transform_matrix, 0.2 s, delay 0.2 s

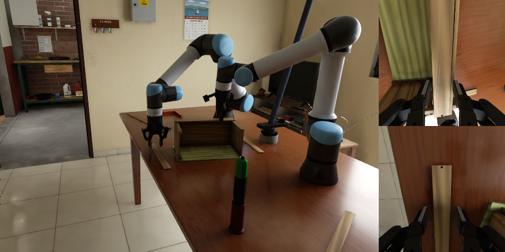R 635 -89 39, -1 0 -100, -100 3 1, 46. L 317 -5 179, -5 -19 -98, -19 -96 19, 39. Camera 963 1176 561, -36 -88 -31, -93 37 2
right matrix: -0.035 -0.999 -0.006 0.635 -0.999 0.035 0.001 -0.089 -0.001 0.006 -1.000 0.039; gripper: 0.046
left matrix: 0.980 -0.195 -0.049 0.317 -0.201 -0.962 -0.187 -0.005 -0.011 0.193 -0.981 0.179; gripper: 0.039

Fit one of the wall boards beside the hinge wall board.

left matrix: 0.980 -0.195 -0.048 0.316 -0.201 -0.962 -0.187 -0.008 -0.010 0.193 -0.981 0.181
